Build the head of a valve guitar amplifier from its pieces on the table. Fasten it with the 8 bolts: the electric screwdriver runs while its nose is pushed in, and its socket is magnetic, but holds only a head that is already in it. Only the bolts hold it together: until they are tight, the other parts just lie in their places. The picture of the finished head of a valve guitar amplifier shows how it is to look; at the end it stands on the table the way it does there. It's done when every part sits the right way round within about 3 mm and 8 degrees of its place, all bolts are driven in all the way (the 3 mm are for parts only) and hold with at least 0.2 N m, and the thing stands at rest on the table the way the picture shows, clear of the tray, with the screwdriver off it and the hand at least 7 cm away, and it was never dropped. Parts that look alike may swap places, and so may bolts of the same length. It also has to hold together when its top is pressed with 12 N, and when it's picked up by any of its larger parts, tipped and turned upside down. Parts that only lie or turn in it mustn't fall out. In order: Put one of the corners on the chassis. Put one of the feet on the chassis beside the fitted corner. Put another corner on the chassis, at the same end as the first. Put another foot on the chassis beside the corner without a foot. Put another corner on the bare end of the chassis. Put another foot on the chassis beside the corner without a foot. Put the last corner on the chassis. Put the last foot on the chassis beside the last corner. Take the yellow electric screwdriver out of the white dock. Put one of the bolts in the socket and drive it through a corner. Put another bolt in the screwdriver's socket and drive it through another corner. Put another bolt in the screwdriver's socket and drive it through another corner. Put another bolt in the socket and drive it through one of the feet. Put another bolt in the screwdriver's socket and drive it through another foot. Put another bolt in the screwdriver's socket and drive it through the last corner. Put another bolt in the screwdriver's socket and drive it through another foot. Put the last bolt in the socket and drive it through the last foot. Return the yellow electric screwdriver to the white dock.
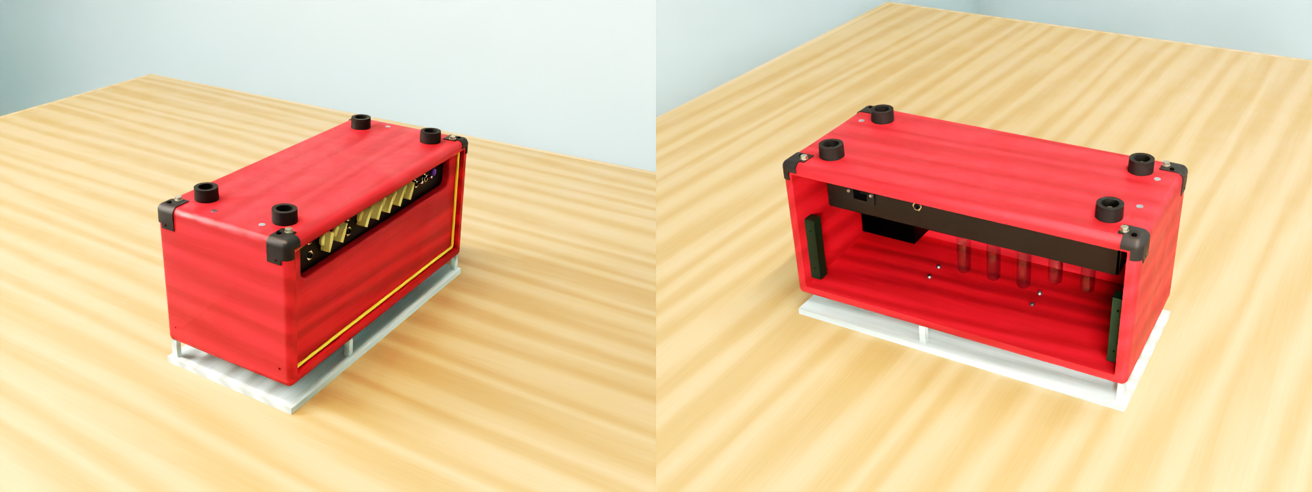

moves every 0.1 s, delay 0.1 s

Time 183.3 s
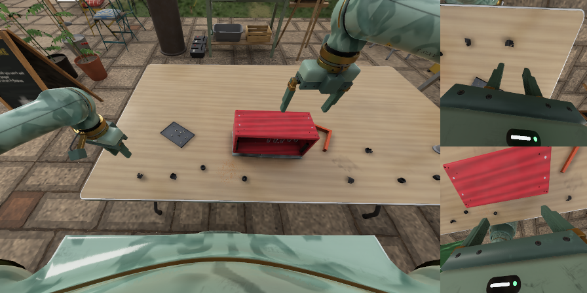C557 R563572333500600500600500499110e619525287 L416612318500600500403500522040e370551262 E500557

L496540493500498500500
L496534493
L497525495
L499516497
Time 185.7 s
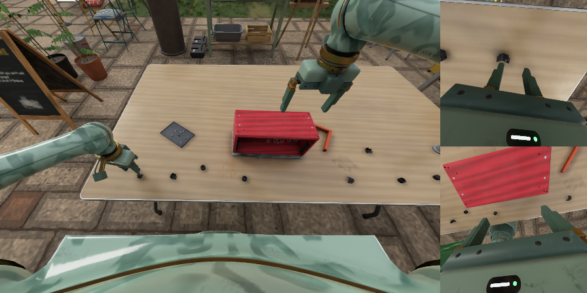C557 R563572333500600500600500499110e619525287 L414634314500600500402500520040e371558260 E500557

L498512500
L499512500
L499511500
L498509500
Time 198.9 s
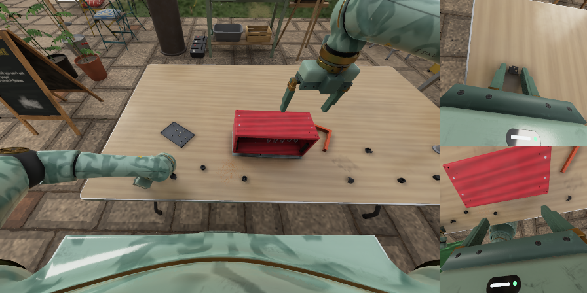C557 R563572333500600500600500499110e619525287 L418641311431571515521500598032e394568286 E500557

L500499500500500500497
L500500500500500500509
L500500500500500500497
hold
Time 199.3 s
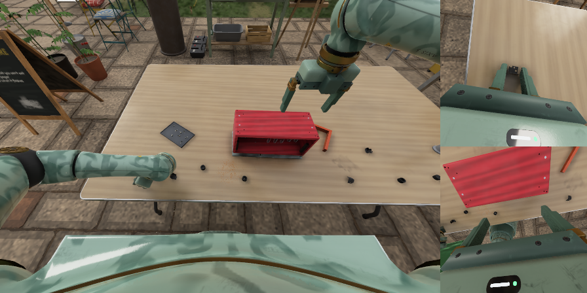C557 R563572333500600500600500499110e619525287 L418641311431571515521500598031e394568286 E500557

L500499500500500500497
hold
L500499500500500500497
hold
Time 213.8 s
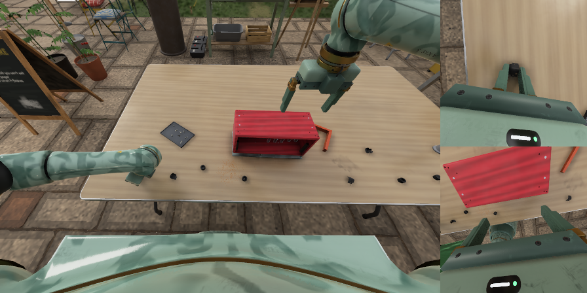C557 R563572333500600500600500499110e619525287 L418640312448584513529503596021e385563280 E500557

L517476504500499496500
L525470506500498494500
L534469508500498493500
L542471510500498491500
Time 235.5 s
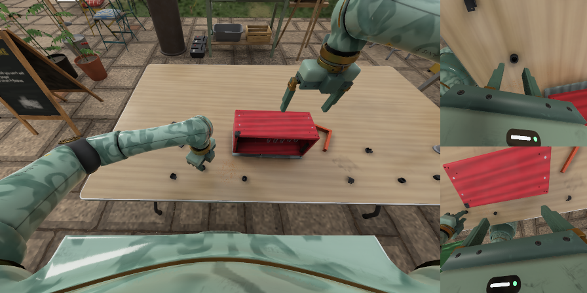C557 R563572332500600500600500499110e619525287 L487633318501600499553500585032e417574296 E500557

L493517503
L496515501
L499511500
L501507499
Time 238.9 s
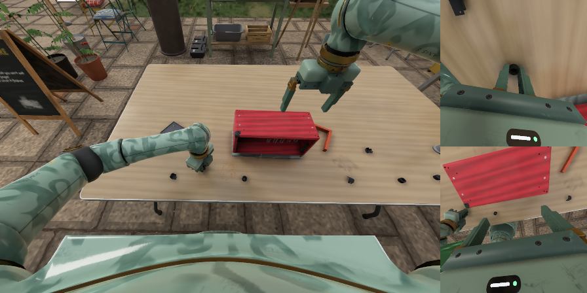C557 R563572332500600500600500499110e619525287 L485642319500600500553500585020e417578293 E500557

R512502494 L501493500
R523505488 L502485501
R533508483 L504477501500502500500
R537509480 L507469502500503500500
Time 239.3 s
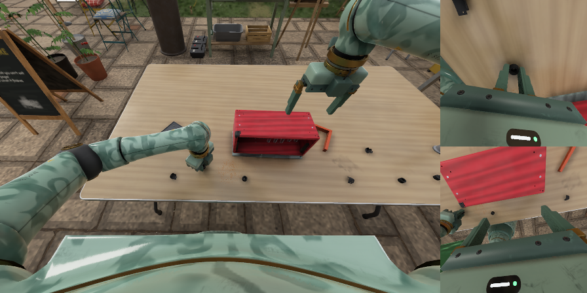C557 R568573330500600500600500499110e623526282 L485638320500600500553500585020e417577294 E500557

R536508481 L511463505500504501500
R528506485 L515460509500506501500
R519504491 L519460511499508500500
R509502495 L523460513499509500500
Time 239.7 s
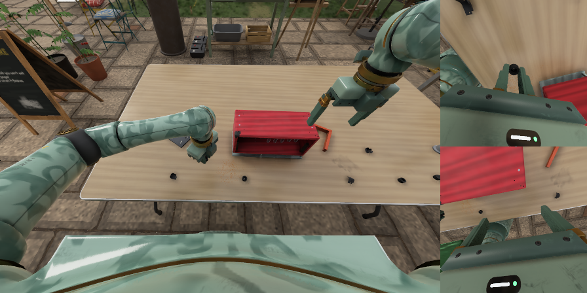C557 R582577322500600501600500499110e631529269 L490623322500600500558500581020e420568301 E500557

R503501498 L526461515500510500500e528478516
L530463515500510500500
L532466514500511500500
L532468515500512500500
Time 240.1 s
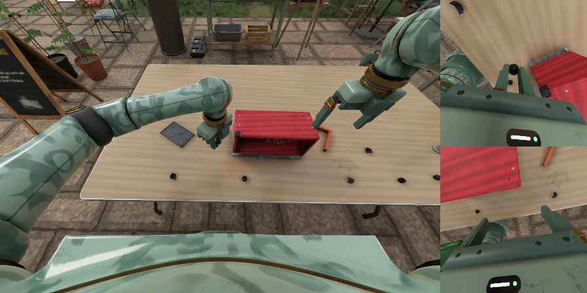C557 R585577321500600500600500499110e633530267 L501607328500600499569501572020e431558308 E500557

L532470517500512500500
L533478519501512500500
L533487519501512500500
L530497515501511500500
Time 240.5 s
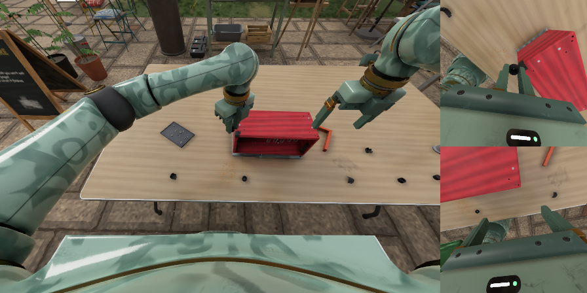C557 R585577321501600500600499499110e633530267 L515595335499600499581501559020e448550311 E500557

L523503511501508499500
L514505506501505499500
L506505502
hold
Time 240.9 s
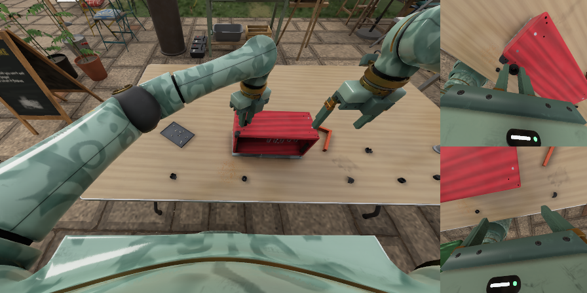C557 R585578321500600500600500499110e632530267 L525595340499600499588501548020e461549309 E500557

L500502500
L500500500
hold
hold
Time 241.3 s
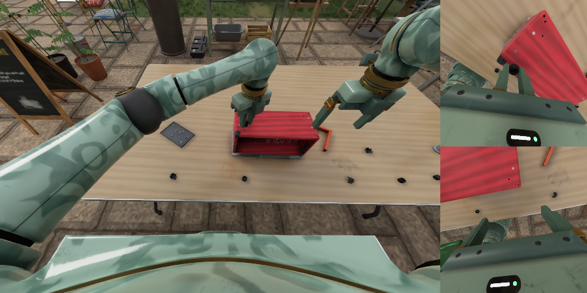C557 R585577321500600500600500499110e632530267 L526596340500600500588501548020e461549308 E500557

hold
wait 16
L500501499
L499502499
L499504499
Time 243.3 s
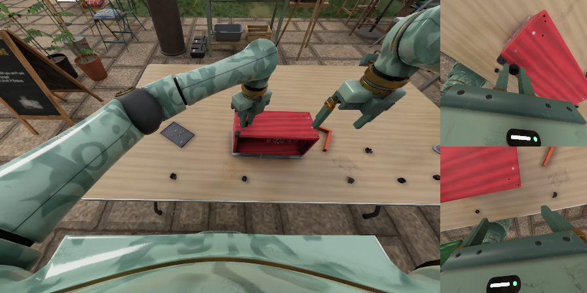C557 R585578321500600500600500499110e633530267 L526596340500600500588501548020e461550308 E500557

L500505499
L500505498
L500505499
L500505500
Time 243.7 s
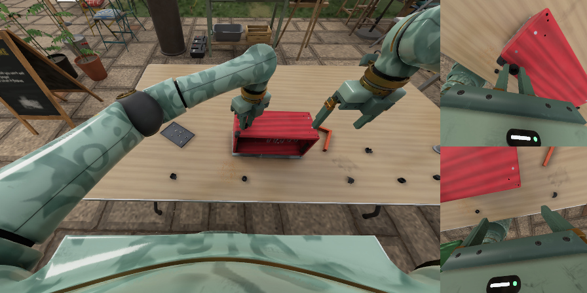C557 R585578321500600500600500499110e632530267 L526598339499600500588501547020e461551308 E500557

L501505499
L501504499
L500505500
L500505500
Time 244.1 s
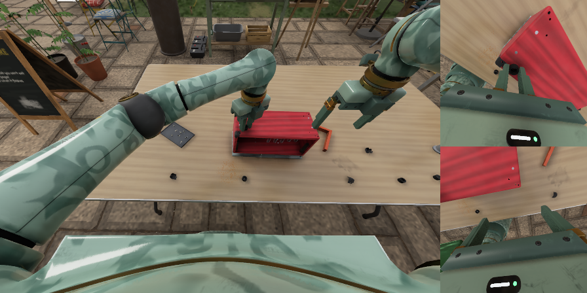C557 R585578321500600500600500499110e632530267 L526601340499600500588501548020e461552308 E500557

L500504499
L500503499
L499502500
L499502500
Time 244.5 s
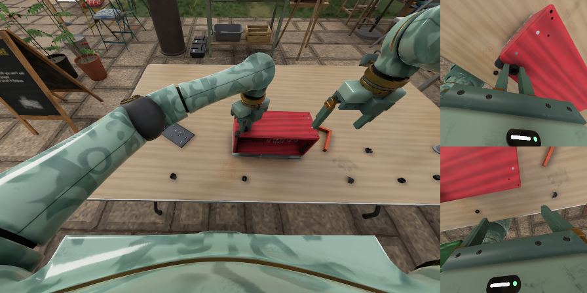C557 R585578321500600500600500499110e632530267 L526603339500600500588501547020e461553307 E500557

hold
L500502499
hold
L500499500
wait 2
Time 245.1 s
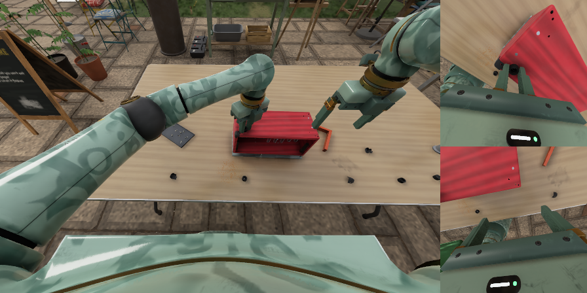C557 R585578321500600500600500499110e633530267 L526603340500600500588501548020e461554307 E500557

L500500499
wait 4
L499500500
L499500500499500499500
hold
L499500500500500500500
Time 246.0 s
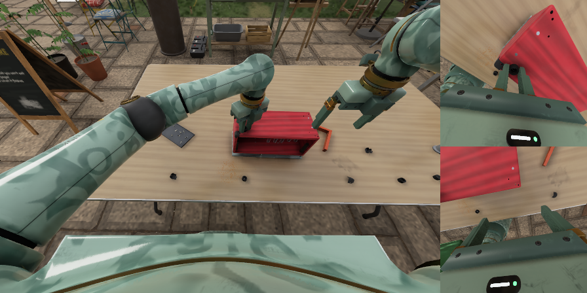C557 R585578321500600500600500499110e632530267 L526603340500600499588500548020e461554307 E500557

L499500500501500500505
hold
L500500500500500500510
hold
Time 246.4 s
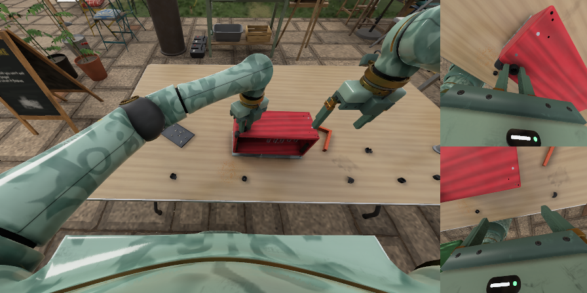C557 R585578321500600500600500499110e632530267 L526603340501600500588500548020e461554307 E500557

hold
hold
hold
L500497499
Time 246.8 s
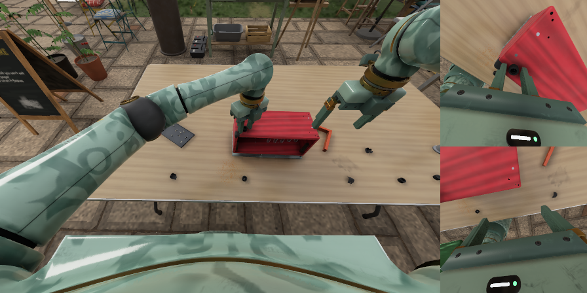C557 R585578321500600500600500499110e632530267 L526603340500600499588500548030e461554307 E500557

L499493499500500500520
L499487500
L500482501500500500506
L500480500
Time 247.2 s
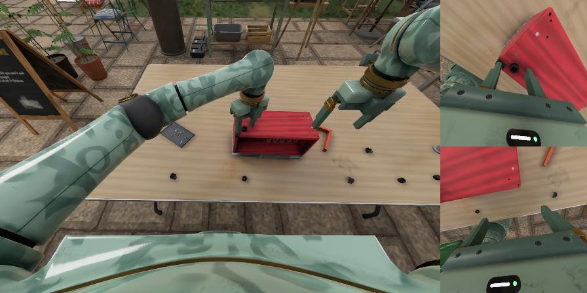C557 R585577321500600500600500499110e633530267 L526600340500600499588500548050e461552308 E500557

L500483499
L500489500
hold
hold
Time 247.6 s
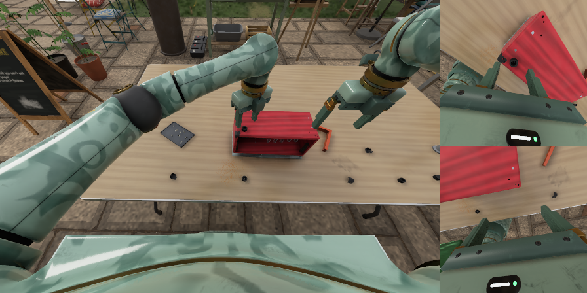C557 R585577321500600500600500499110e633530267 L526594340500600499588500548056e461548309 E500557

L500499499
hold
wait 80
L499500499500500500497
L495499498500499500500
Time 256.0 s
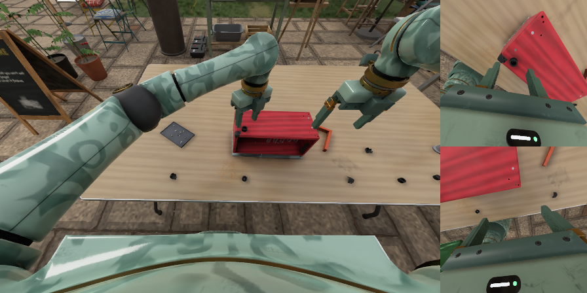C557 R585578321500600500600500499110e633530267 L526593340500600499588500548056e461548309 E500557

L489499495499496499496
L479500490499493498500
L471502485498490498497
L462506482497487497500
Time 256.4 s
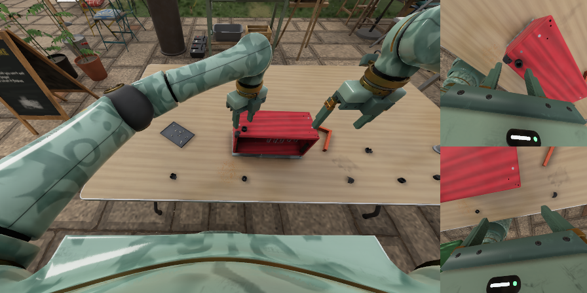C557 R585578321500600500600500499110e632530267 L521593338502600499585499552049e454549310 E500557

L457510479497485496497
L455515479496484496500
L456519480496484497500
L457523480496485497500
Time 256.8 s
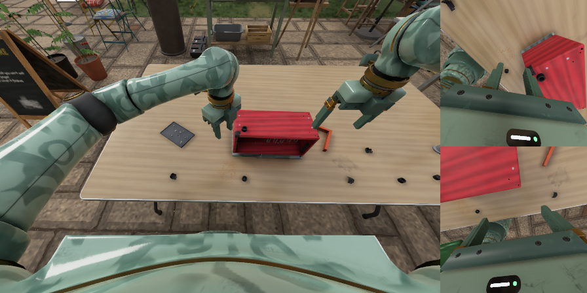C557 R585577321500600500600500499110e633530267 L504597330508600496572497569043e431554309 E500557

L457524480496485497500e451522476
L456524481496485496500
L456523482497485496503
L458525482497486497500
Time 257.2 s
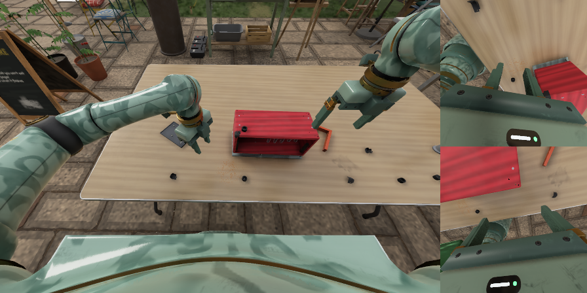C557 R585578321500600500600500499110e633530267 L485607322515599494555497584043e410562300 E500557

L460527481497486497500
L460530481497487497496
L460532483497487497500
L466531485497489498500
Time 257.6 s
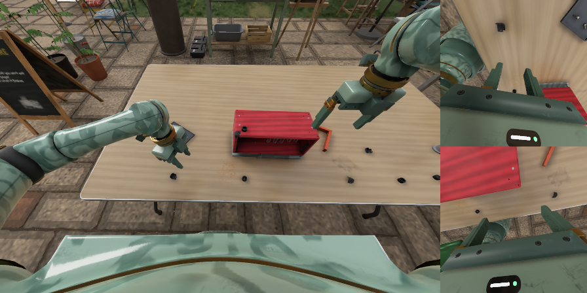C557 R585578321500600500600500499110e633530267 L468619315521598494536498593042e392568284 E500557

L473528488498490498500
L481522492499493498500
L486515495500496499500
L492507497500498500500
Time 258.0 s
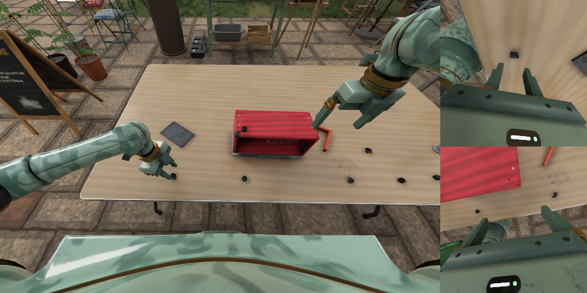C557 R585578321500600500600500499110e633530267 L455631310525597494522500598042e383569271 E500557

L498502499
L500500500
hold
hold
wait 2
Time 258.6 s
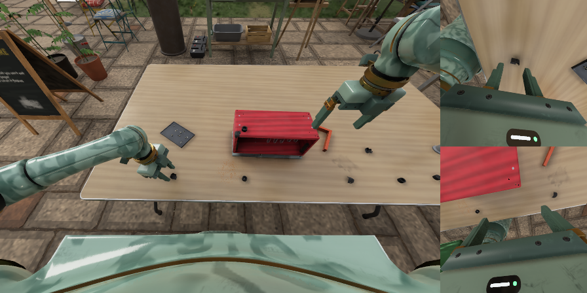C557 R585578321500600500600500499110e633530267 L454633309526597494520500598042e381569270 E500557

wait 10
L500500500500500500497
L500501500499500496507
L501503500498500491496
L500505500497499484500
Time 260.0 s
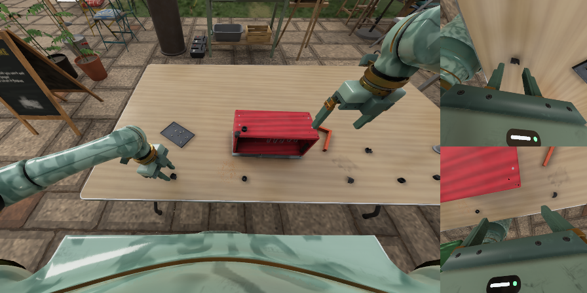C557 R585578321500600500600500499110e632530267 L454634309529595493520501598039e381569269 E500557

L501506501496499478496
L500506501495500475500
L499506501496500475500
L500506501497499481500
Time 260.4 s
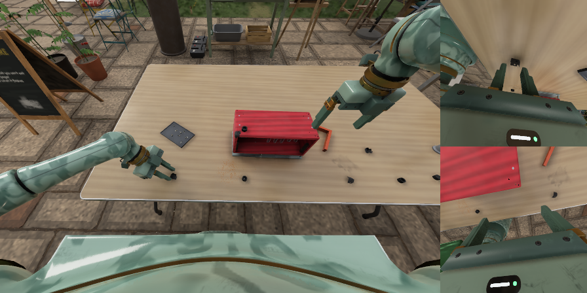C557 R585578321500600500600500499110e633530267 L454636310558581487520501598031e379570263 E500557

L502507500498499488500
L504505499
L504503499
hold
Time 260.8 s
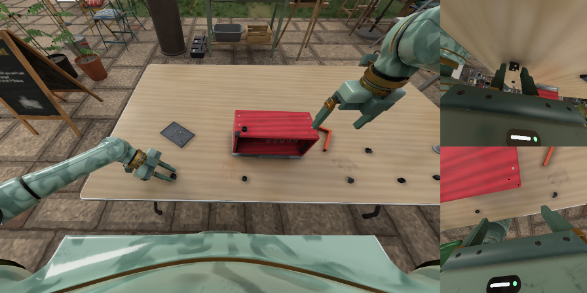C557 R585578321500600500600500499110e633530267 L455639310569571486519501598031e380574260 E500557

L501501500
hold
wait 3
L500500499
L499501499500500499500
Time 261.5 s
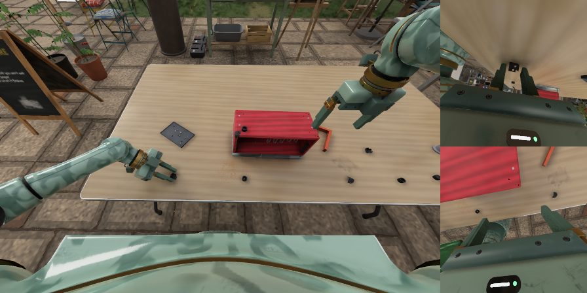C557 R585578321500600500600500499110e633530267 L455639310569571486519501598031e380574261 E500557

L499501499
L500501499
L500502499
L500502499
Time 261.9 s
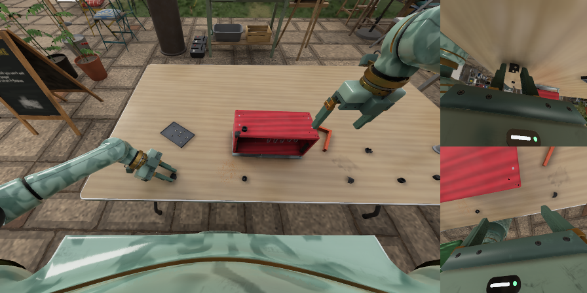C557 R585578321500600500600500499110e633530267 L455640310570570486519501598031e380574260 E500557

L500502499
L500502499
L499502499
L499502499
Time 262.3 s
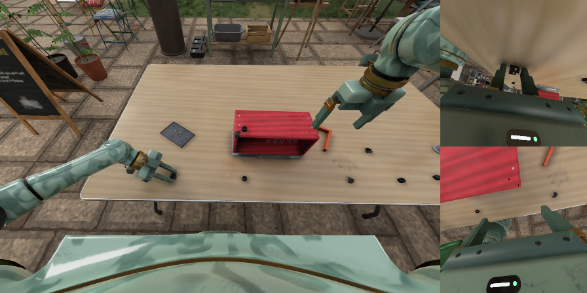C557 R585578321500600500600500499110e633530267 L455641310570570486519501598031e381575260 E500557

L500500500
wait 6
L499499499
hold
hold
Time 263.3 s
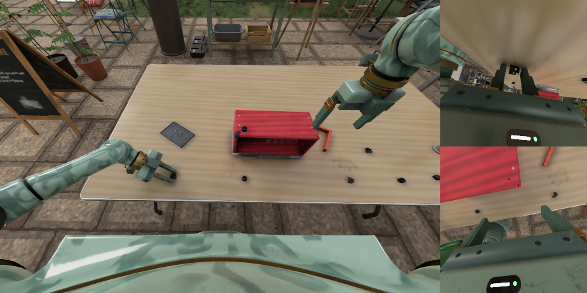C557 R585578321500600500600500499110e633530267 L455641309570570486519501598031e380575260 E500557

L500499500501500500497
L500499500501500500496
hold
L500500500500500500497
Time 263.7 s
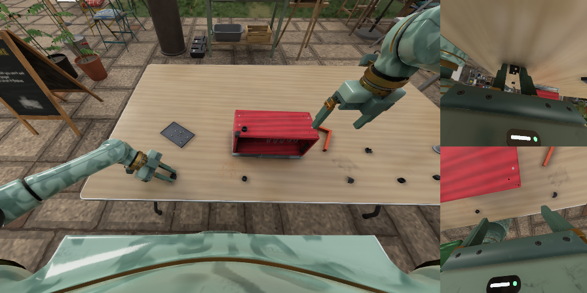C557 R585578321500600500600500499110e633530267 L455640309570570486519500598027e380575260 E500557

hold
L501500500500500500497
hold
L500499499500500500497
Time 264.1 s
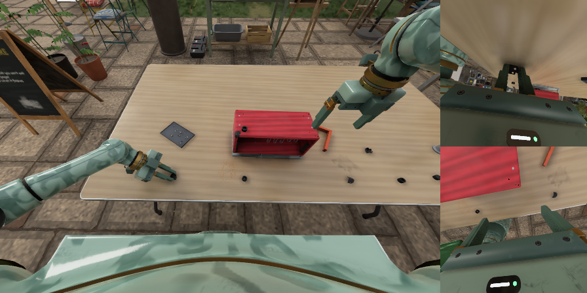C557 R585578321500600500600500499110e633530267 L455640310570570486519500598021e380575260 E500557

hold
hold
L500500500500500500496
L500500500500500500509
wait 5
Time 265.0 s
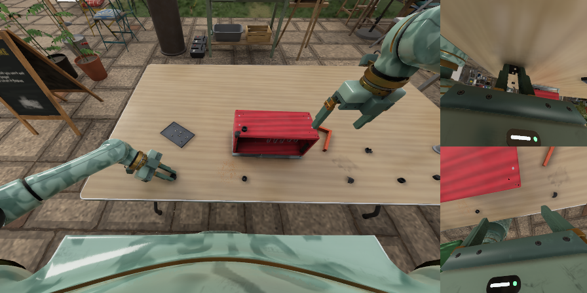C557 R585578321500600500600500499110e633530267 L455640310570570486519500598020e380575260 E500557

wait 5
L500498500500500501500
L500497500500500503500
L500497500502500510500
L500497500504500519500
L500496500504500525500
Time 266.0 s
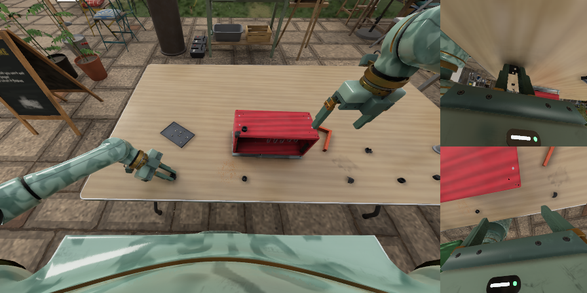C557 R585578321500600500600500499110e633530267 L455640310565575487519501598020e380573261 E500557

L500497500505500527500
L499498500505500529500
L499498500505500529500
L499499500505500530500
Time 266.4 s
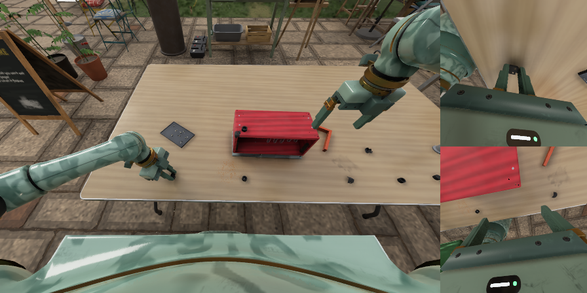C557 R585578321500600500600500499110e633530267 L455639310531595493519501598020e382571268 E500557

L499500500505500530500
L499499500505500530500
L500499500505501530500
L500500500505501530500
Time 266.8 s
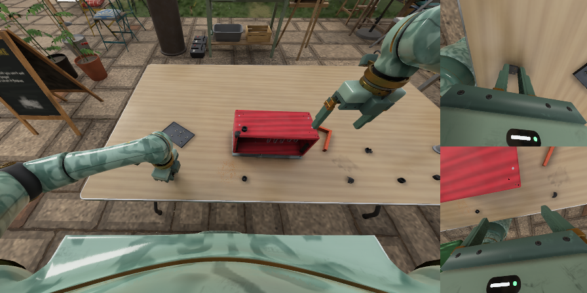C557 R585578321501600500600499499110e633530267 L454639310489599502519500598020e394573281 E500557

L500500500505500529500
L500500500504500526500
L500501499503500522500
L499502499502500514500e528490518
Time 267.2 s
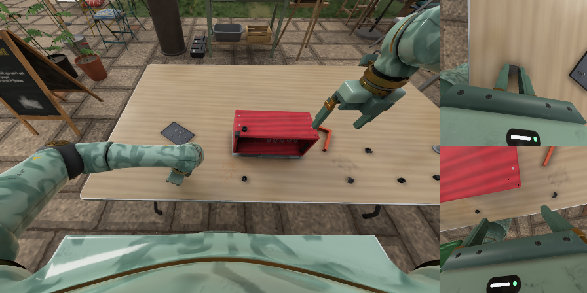C557 R585578321501600500600499499110e632530267 L454639310450586510519500598020e412573295 E500557

L499502499
L500501499500500501500
L500501498500500500518
L500500499
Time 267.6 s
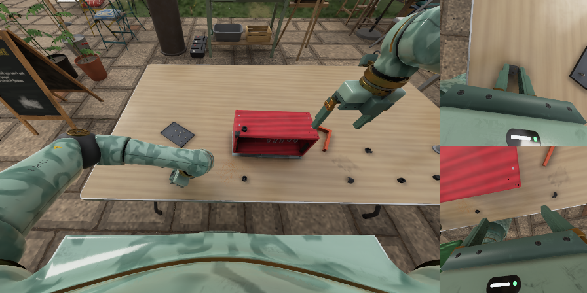C557 R585578321500600500600500499110e633530267 L454640310440579512519500598020e419571299 E500557

hold
hold
hold
hold
hold
